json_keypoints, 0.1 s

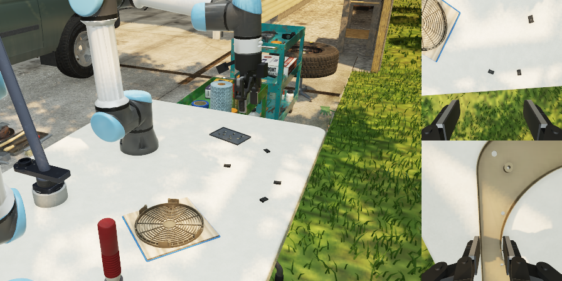R 600 -603 49, 1 0 -100, -97 24 -1, 28. L 542 276 310, 7 -2 -100, 9 100 -2, 76. Camera 871 -792 732, -35 83 -44, 92 39 1
{"right": {"points": [599.1, -602.7, 169.1, 623.5, -609.1, 49.4, 576.7, -597.4, 48.9]}, "left": {"points": [533.7, 278.5, 429.2, 546.9, 323.4, 308.7, 538.1, 227.6, 310.4]}}

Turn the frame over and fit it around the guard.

{"right": {"points": [605.4, -598.9, 205.7, 621.0, -602.0, 85.2, 583.8, -592.1, 86.3]}, "left": {"points": [520.0, 245.3, 446.4, 550.4, 281.4, 326.5, 529.7, 190.1, 330.4]}}
